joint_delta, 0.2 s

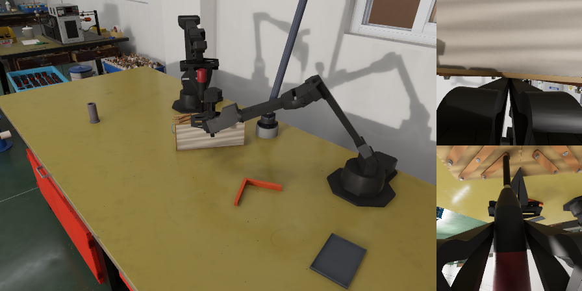R joints 58 -15 112 1 37 -1, 281 -109 257, 37 62 -69, -85 52 1, 36. L joints 50 40 74 77 72 -109, 271 -75 135, -58 -75 -31, 79 -61 -1, 0. Camera 1002 781 664, -58 -64 -50, -74 67 1

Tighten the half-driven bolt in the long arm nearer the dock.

R500496499499500502490
